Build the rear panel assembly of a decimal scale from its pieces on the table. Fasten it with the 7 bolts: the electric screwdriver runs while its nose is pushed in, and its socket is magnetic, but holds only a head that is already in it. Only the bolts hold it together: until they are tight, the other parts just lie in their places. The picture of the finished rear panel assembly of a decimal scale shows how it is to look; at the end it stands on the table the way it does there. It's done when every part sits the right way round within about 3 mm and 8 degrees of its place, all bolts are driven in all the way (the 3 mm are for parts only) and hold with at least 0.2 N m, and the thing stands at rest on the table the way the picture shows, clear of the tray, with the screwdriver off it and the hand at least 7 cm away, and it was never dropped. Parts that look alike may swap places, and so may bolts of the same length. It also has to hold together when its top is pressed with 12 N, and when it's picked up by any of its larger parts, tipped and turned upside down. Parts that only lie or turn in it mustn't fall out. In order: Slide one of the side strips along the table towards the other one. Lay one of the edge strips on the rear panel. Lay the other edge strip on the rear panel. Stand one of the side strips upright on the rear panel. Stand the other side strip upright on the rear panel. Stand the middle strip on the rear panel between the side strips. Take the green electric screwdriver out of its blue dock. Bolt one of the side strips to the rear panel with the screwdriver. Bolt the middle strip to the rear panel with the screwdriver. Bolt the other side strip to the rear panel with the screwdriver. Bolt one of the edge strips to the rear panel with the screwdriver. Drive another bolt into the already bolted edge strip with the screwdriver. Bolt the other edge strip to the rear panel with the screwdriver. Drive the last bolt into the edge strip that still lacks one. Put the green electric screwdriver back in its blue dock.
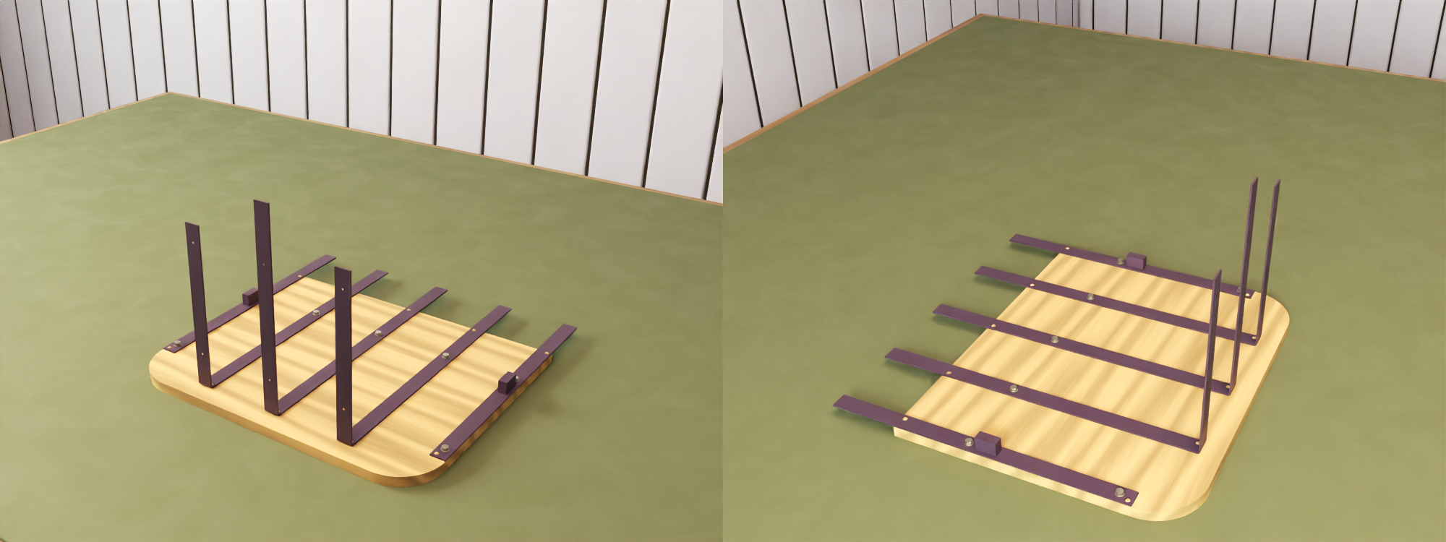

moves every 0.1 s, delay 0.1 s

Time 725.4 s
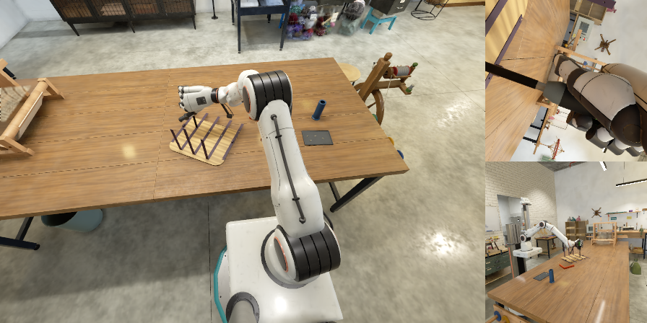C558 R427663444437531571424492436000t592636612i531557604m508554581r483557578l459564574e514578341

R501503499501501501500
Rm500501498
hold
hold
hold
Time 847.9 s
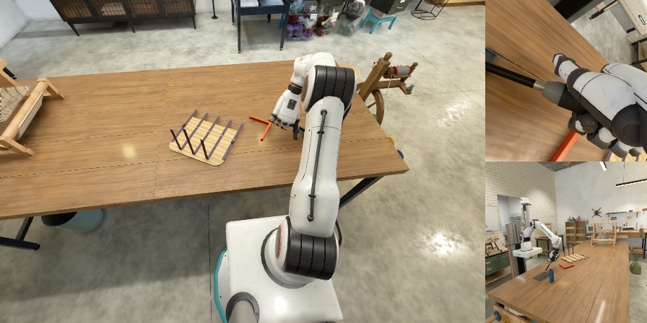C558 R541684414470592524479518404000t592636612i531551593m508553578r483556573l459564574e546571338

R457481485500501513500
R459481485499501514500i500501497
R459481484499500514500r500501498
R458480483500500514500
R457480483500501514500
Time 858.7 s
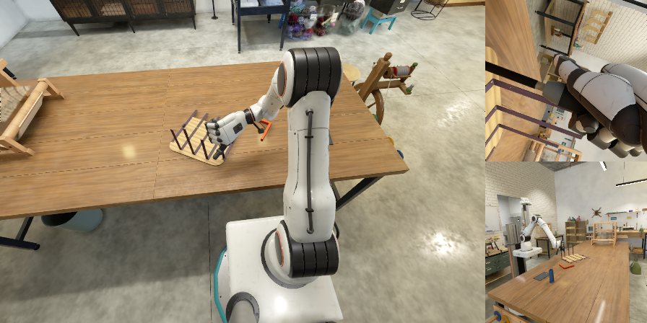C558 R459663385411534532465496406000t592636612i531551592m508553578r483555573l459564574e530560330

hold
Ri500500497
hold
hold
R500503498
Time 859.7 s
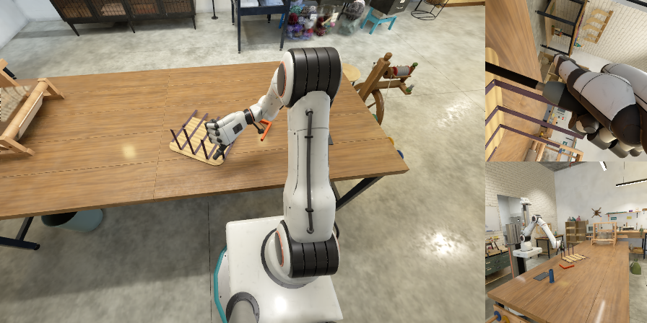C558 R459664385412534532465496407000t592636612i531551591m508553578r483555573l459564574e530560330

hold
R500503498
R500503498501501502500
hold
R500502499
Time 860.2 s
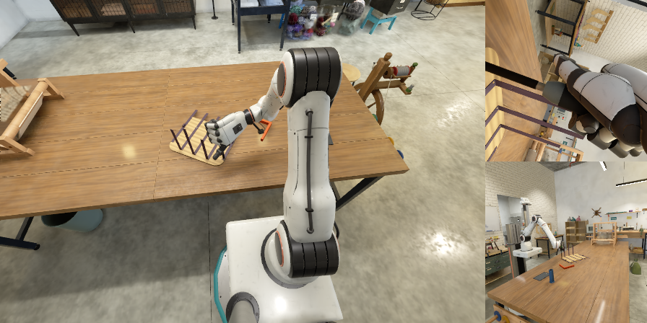C558 R459664385412534533464496407000t592636612i531551591m508553578r483555572l459564574e530560330

hold
hold
hold
hold
R500503499
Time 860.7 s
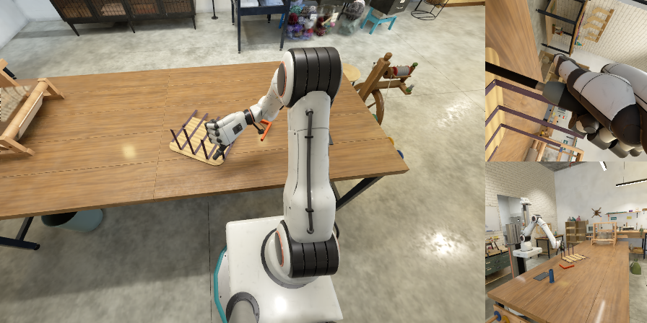C558 R459664386412534533464496407000t592636612i531551591m508553578r483555573l459564574e530560330

hold
hold
hold
hold
R500503499501501502500
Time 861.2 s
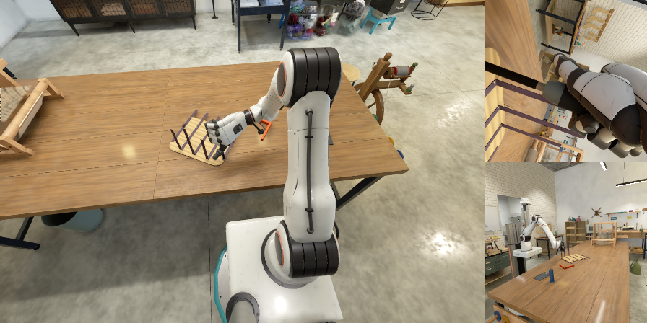C558 R459664386412534533464495407000t592636612i531551591m508553578r483555573l459564574e530560330

hold
R500502498
hold
hold
hold
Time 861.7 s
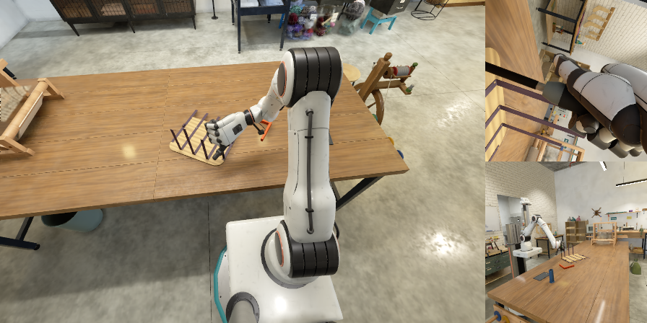C558 R459664386412534533463496407000t592636613i531551592m507553578r483555573l459564574e530560330

hold
hold
R501502499i500501497
hold
hold
hold
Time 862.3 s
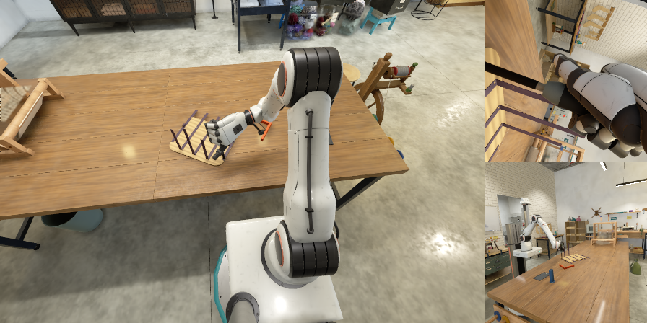C558 R459664386412534534463495407000t592636612i531551591m507553578r483555573l459564574e530560330

hold
hold
R501502498501501502500
hold
hold
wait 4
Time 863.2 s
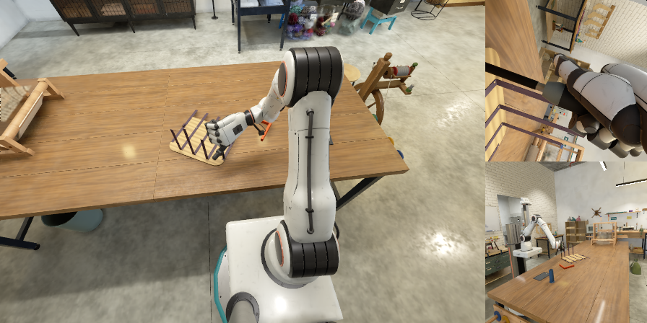C558 R459664386413534535462495408000t592636613i531551591m507553578r483555572l459564574e531559330

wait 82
R504498499501500504500
R509494499501500507500
R514493499500499511500
R518494500499499515500
R521495501498500517500
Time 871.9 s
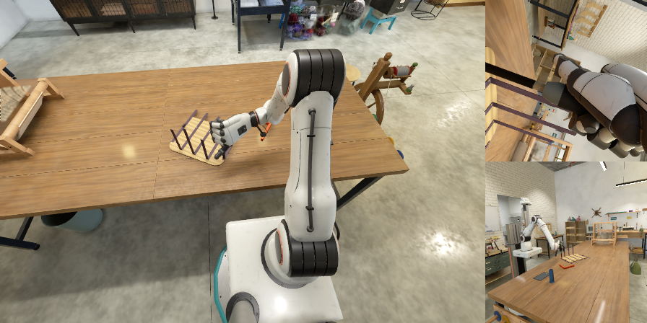C558 R465661386408521534463490408000t592636613i531551591m508553578r483555572l459564574e535563333

R521496501498500517500
R519497502498500515500
R516498502498500513500
R510495501499500509500i500500497
R503490500
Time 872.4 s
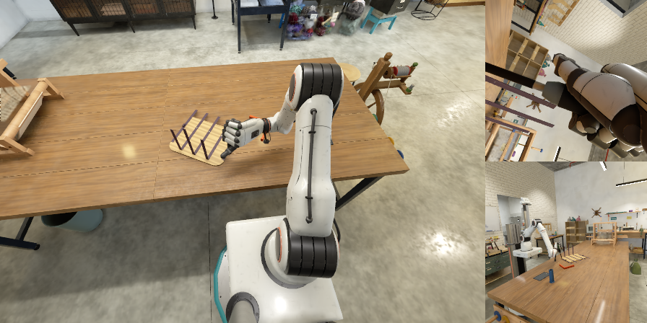C558 R474658387406499534467479408000t592636612i531550591m508553578r483555573l459564574e541574341

R500484499
R500481500500500500500
R505485501505500498500
R510491502511500496500
R514495503515500496500
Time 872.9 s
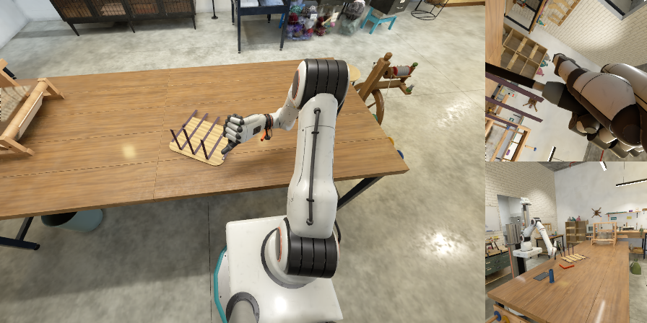C558 R476651387406498534466487407000t592636612i531550591m508553578r483555572l459564574e541568337

R516498503516500495500
R517500503517500494500
R516500503517499493500
R515499503517499493500
R515499504517499493500
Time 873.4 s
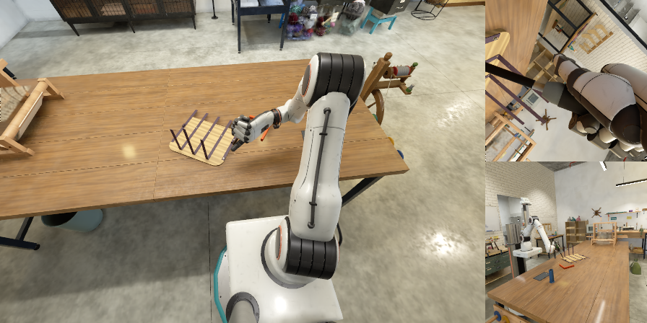C558 R484652389405496532468521408000t592636612i531550591m508553578r483555572l459564574e545563332

R516499504517499493500
R517499504517498493500
R516499503516498493500
R516500503516498492500
R517499503516497492500
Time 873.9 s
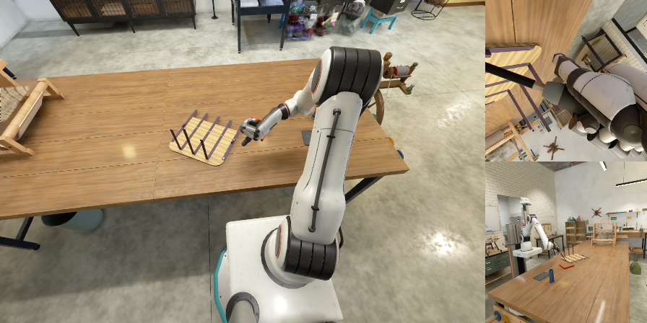C558 R493652391404498527475553419000t592636612i531550591m508553578r483555572l459564574e547558327

R517499504516497492500
R516498504516497492500
R515498504516497491500
R516498504516496491500
R517498503516496491500
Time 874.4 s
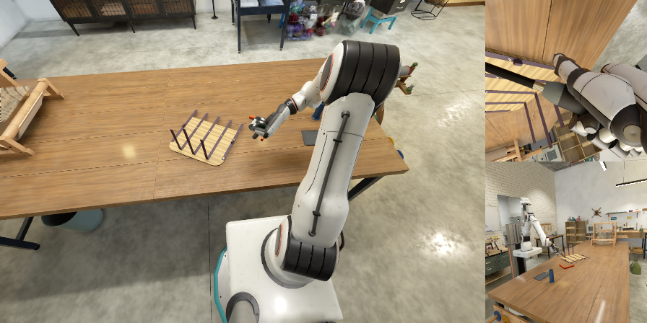C558 R502652394402504521490578438000t592636612i531550591m508553578r483555572l459564574e548553321

R517498504515496491500
R516499504515495491500
R516499504515495491500
R516499503515495490500
R516498503515494490500
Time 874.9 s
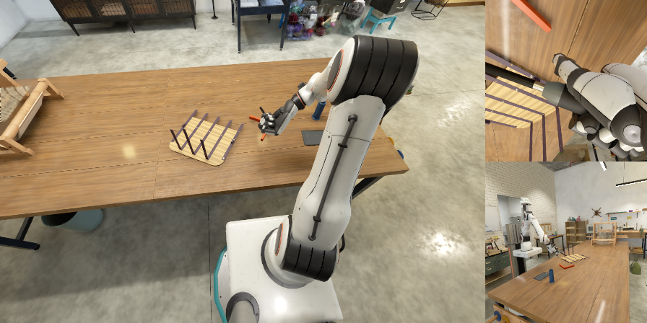C558 R511653396402514513508593463000t592636612i531550591m508553578r483555572l459564574e548549315

R516498504514494490500
R516499504514494490500
R516499503514494489500
R516498503514493489500
R517497504514493489500
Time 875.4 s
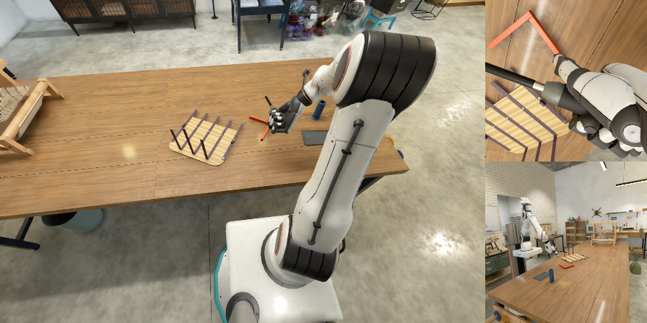C558 R520654398404528506528596491000t592636612i531550591m508553578r483555572l459564574e547545310

R517497505514493489500
R516497504513493489500
R516497504512492489500
R516497504512492488500
R516497504513492488500
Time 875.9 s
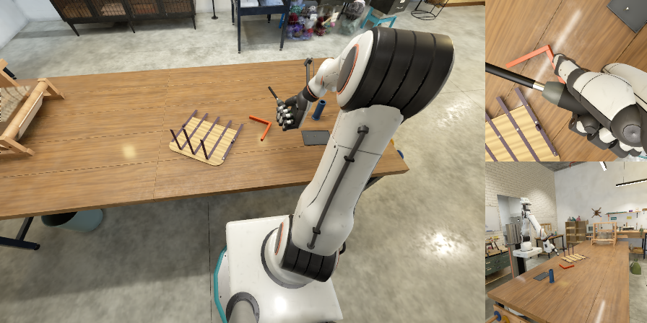C558 R530654401411546500545587519000t592636612i531550591m508553578r483555572l459564574e546542305

R515496503512492488500
R516496503511491488500
R516496503511491488500
R517497503511491487500
R516498503511491487500
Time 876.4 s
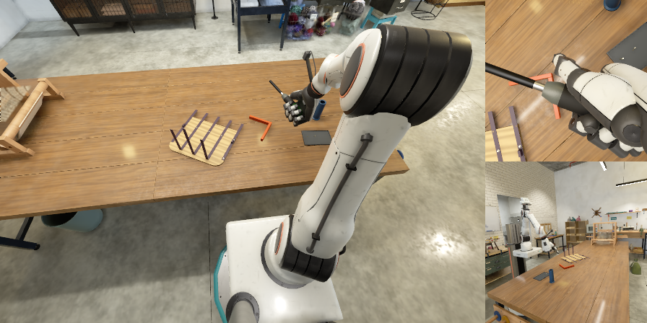C558 R539654403423564497556570545000t592636612i531550591m508553578r483555572l459564574e545540300

R516497503511491487500
R516498503510491487500
R516497504509491487500
R516498503509490487500
R516498503509490487500
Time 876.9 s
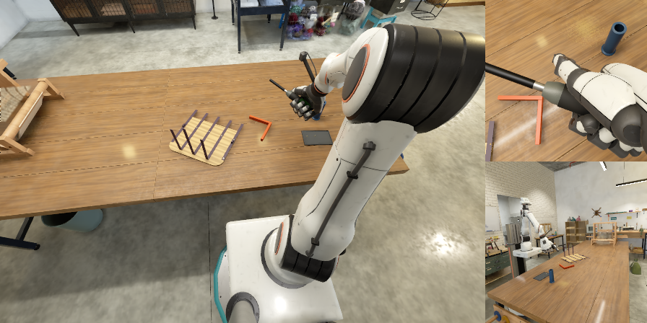C558 R549654405441581497559546566000t592636612i531550591m508553578r483555572l459564574e543538296

R516498503509490487500
R516498504508490486500
R516499503508490486500
R516498503508490486500
R517498503507491486500
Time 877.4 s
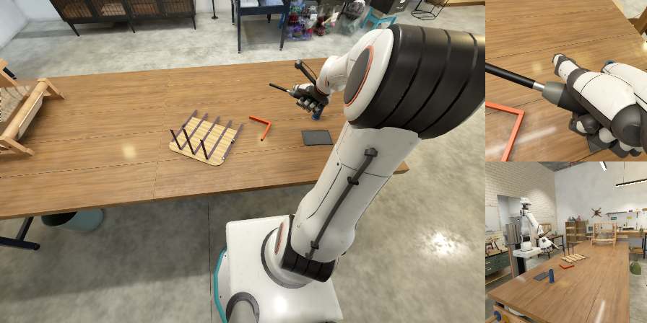C558 R560654408463593499552521582000t592636612i531550591m508553578r483555572l459564574e543537293

R516499503506491486500
R516500503506490485500
R516500503506490485500
R516499503506490486500
R516500503505490486500
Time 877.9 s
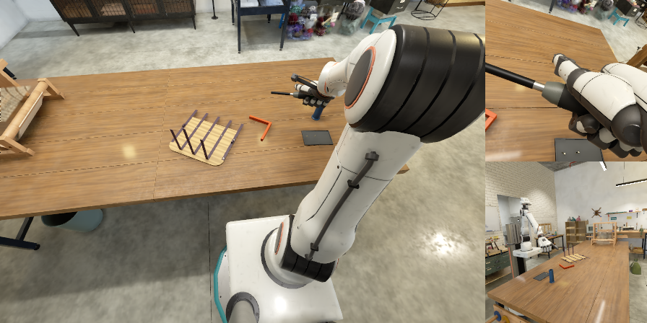C558 R570655410489599505538500592000t592636612i531550591m508553578r483555572l459564574e542536291

R516499503505490485500
R516500503505490485500
R517500503505491486500
R518500503504491486500
R515500502503492487500
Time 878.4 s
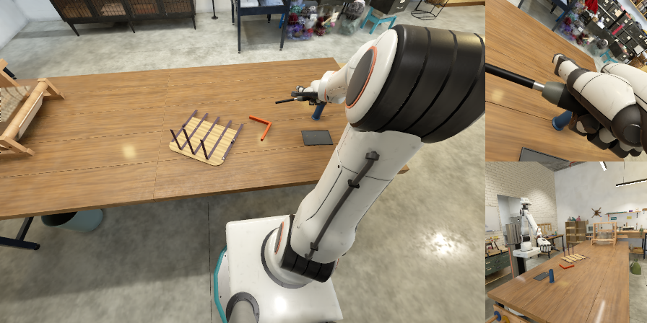C558 R580655413515598512518485597000t592636612i531550591m508553578r483555572l459564574e543537292

R515500502503492487500
R516500502503492486500
R517500503503492485500
R518501503503492484500
R518501502503492485500
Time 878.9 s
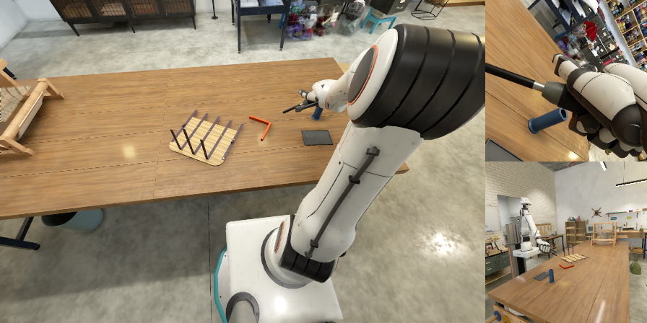C558 R591656415538590521497478598000t592636612i531550591m508553578r483555572l459564574e544537294

R519501502502491485500
R520501502502491484500
R520502502502492484500
R520503502502492484500
R520503503502492484500
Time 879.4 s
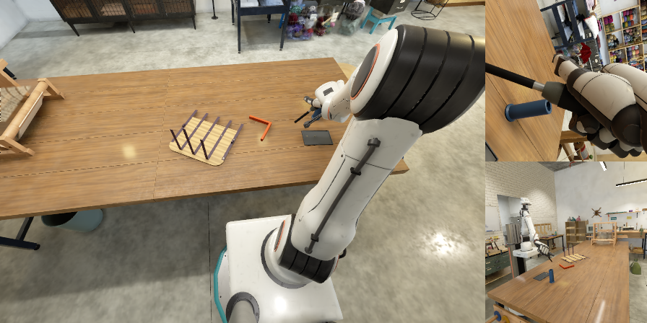C558 R603657417559574532475480595000t592636612i531550591m508553578r483555572l459564574e548540298

R517503503501493487500
R509500501501496493500
hold
hold
R499498499500501501500
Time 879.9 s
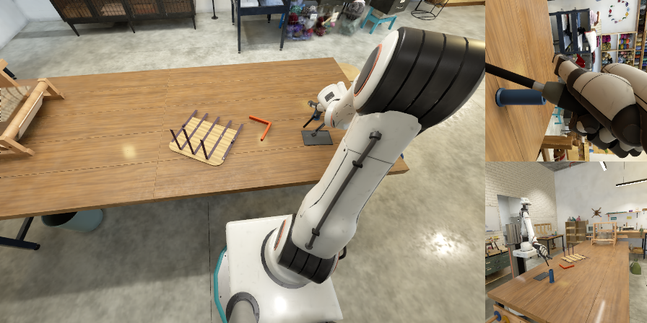C558 R608657419566565537466483592000t592636612i531550590m508553578r483555572l459564574e550541301

hold
R499498499500500501500
hold
R500499499500500501500
hold
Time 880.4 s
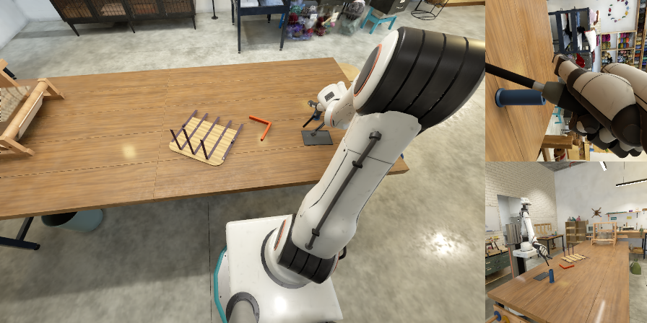C558 R608657419566566537466482592000t592636612i531550590m508553578r483555572l459564574e550541301

hold
hold
R503499500500499498500
R511500502501495491500
R519503503501493486500
R521505503501493485500
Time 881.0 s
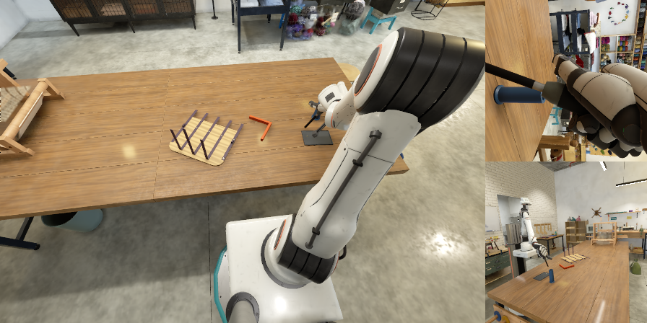C558 R611657420570559540461485591000t592636612i531550590m508553578r483555572l459564574e553543304

R518506504501494487500
R513511502501496491500
R507514501501498495500
R502514499
R500509499
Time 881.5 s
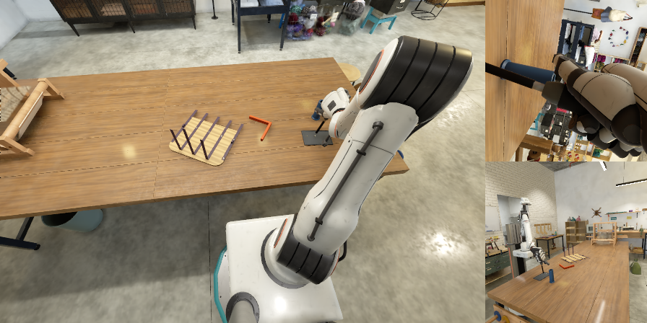C558 R619663422576545547452492587000t592636612i531550590m508553578r483555572l459564574e559549311

hold
hold
hold
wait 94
R499499499
R499501499
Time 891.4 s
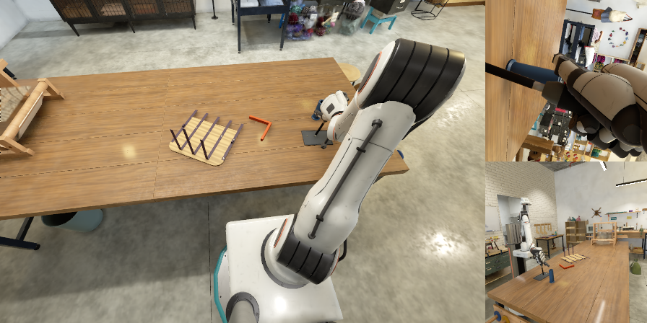C558 R619665422576545547452492587000t592636612i531550590m508553578r483555572l459564574e559549311

R500502499
R500502499
R500502499
R499503499
R500503499
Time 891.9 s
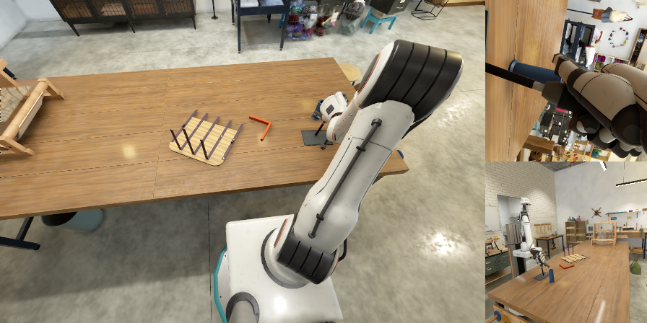C558 R619667422576545547452492587000t592636612i531550590m508553578r483555572l459564574e560550313

R499501499500501500500
R497501498500503500500
R492500498500505500500
R488500497500507500500
R485499495500510499500
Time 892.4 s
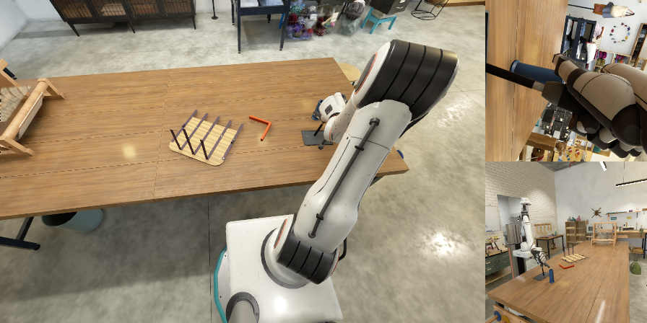C558 R618667421578546542456491590000t592636613i531550590m508553578r483555572l459564574e557550314

R483499494500512499500
R482499495500512499500
R484500496500511499500
R486500496499507499500
R489499496499504500500
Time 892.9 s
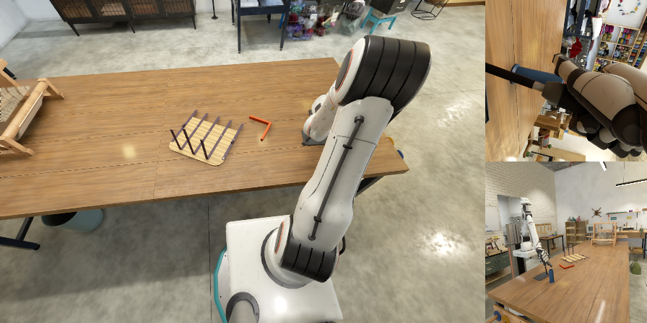C558 R610667419585545527474491596000t592636613i531550590m508553578r483555572l459564574e549549316

R492499497
R495499499
R497496500
R500494500
R506498499501500505500
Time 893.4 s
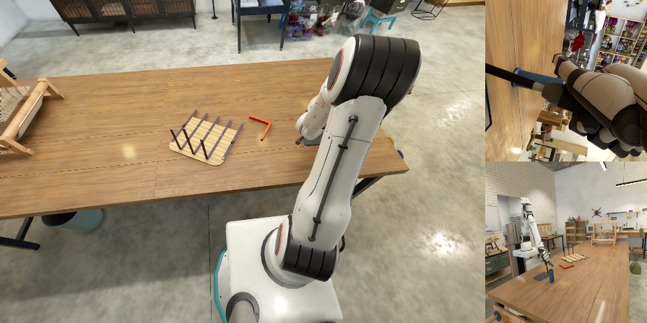C558 R607666418586545524476492597000t592636613i531550590m508553578r483555572l459564574e547549315

R513504499501500510500
R519509500500499515500
R523513500500499518500
R523516499501499520500
R521518498501499521500
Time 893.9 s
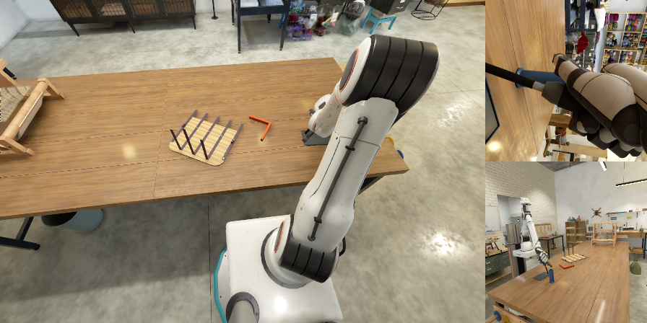C558 R615672418573563525478487597000t592636613i531550590m508553578r483555572l459564574e556549314

R519518498501500521500
R517519499501500520500
R514521499501499520500
R513522498501499520500
R513523498500499520500
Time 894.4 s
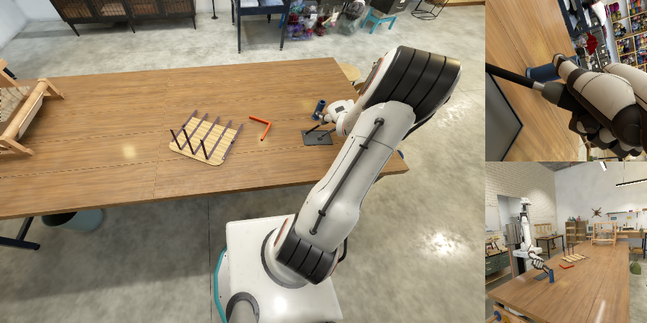C558 R623685418546585527484478596000t592636613i531550590m508553578r483555572l459564574e568556316

R511524499500499520500
R508525500501500520500
R506524499501500520500
R504520499501500517500
R502515499501500513500
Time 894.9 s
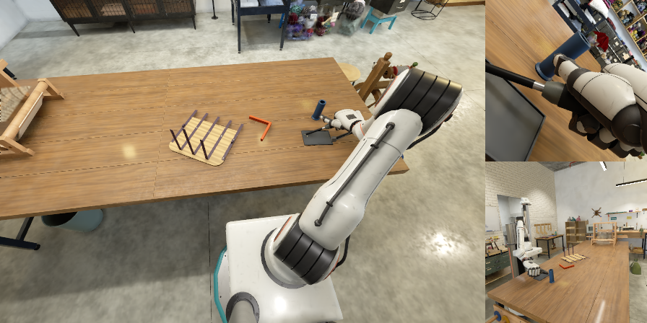C558 R626700418514595527492474596000t592636613i531550590m508553578r483556572l459564574e582569319

R499507499501500508500
R499500499r500501498
hold
hold
hold
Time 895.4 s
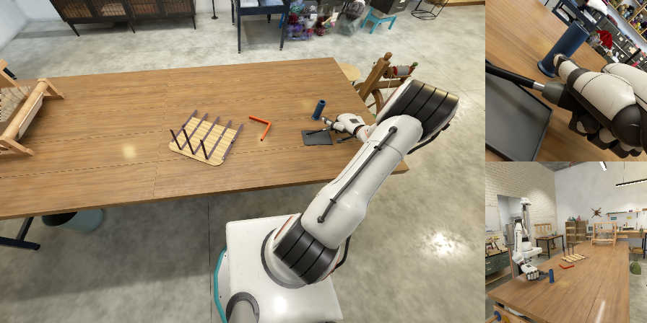C558 R626703418505596528494472596000t592636613i531550590m508553578r483556572l459564574e584572320

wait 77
R498499499
R496500498
R495500498
R496499499
R496498499
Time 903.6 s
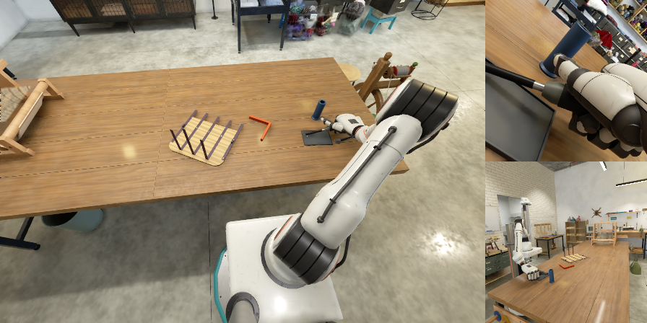C558 R625704418504596528495472596000t592636613i531550590m508553578r483556572l459564574e584572320

R496498498
R497499498500500499500
R498499499
R497500500
hold
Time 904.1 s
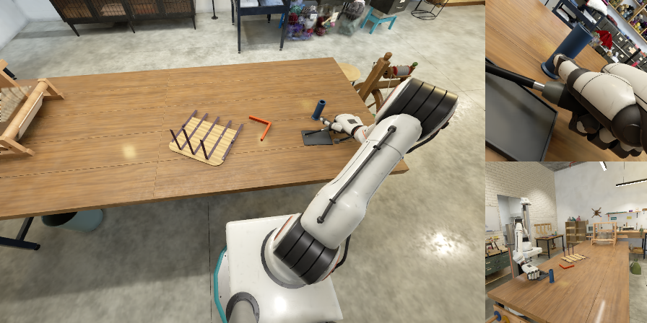C558 R624704418504596528495472596000t592636613i531550590m508553578r483556572l459564574e583571320

R499499499
R501498498
R502497498
R504496499
R505495500
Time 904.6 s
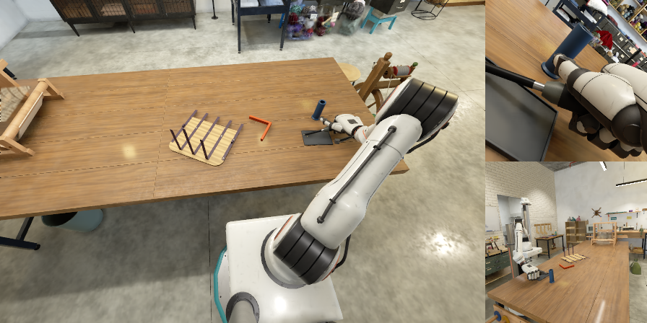C558 R625704418505596528495472596000t592636613i531550590m508553578r483556572l459564574e584571320

R504496500
R503496499
hold
hold
hold
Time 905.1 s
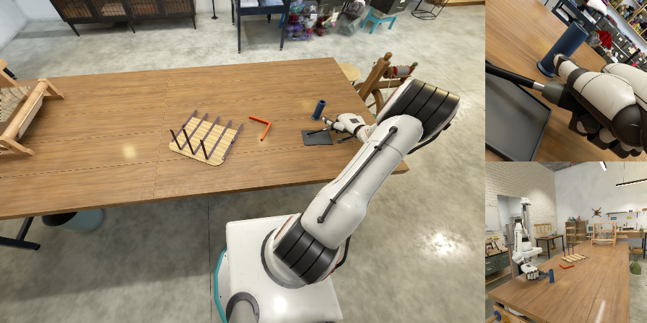C558 R626703418505596528494472596000t592636613i531550590m508553578r483556572l459564574e584571319

hold
hold
hold
hold
hold
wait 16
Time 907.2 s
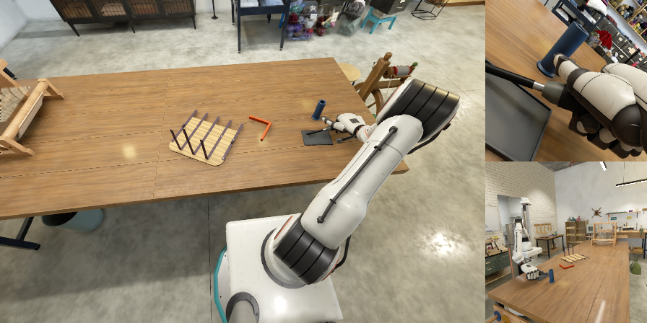C558 R626703418505596528494472596000t592636613i531550590m508553578r483555572l459564574e584571319

hold
hold
hold
hold
hold
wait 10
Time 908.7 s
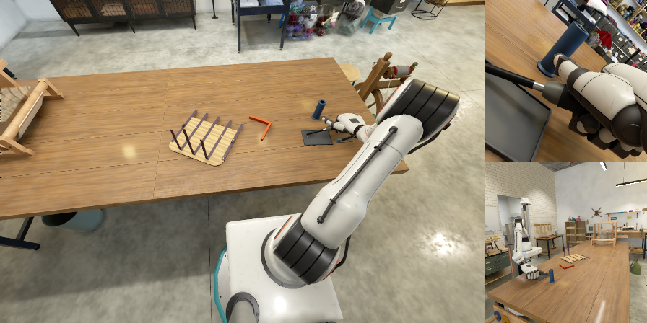C558 R626703418505596528494472596000t592636613i531550590m508553578r483555572l459564574e584571319

hold
hold
hold
hold
hold
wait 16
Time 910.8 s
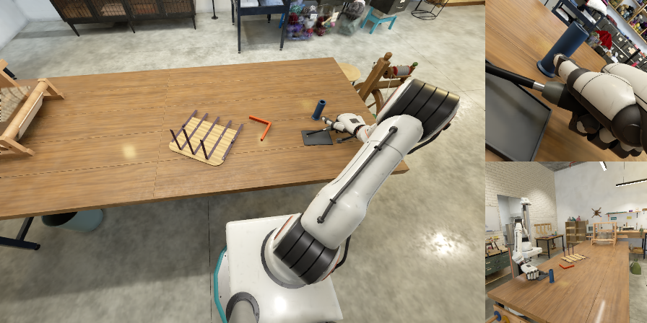C558 R626703418505596528494472596000t592636613i531550590m508553578r483555572l459564574e584571319

hold
hold
hold
hold
hold
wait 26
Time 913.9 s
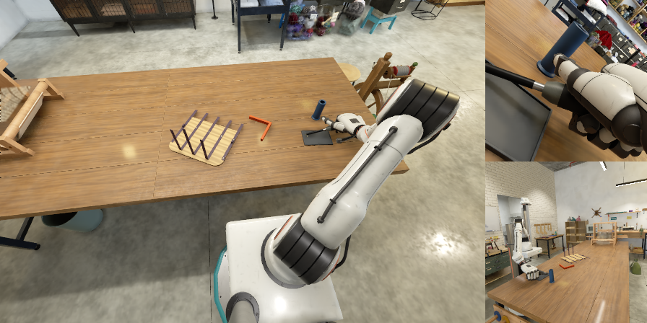C558 R626703418505596528494472596000t592636613i531550590m508553578r483555572l459564574e584571319

hold
hold
hold
hold
hold
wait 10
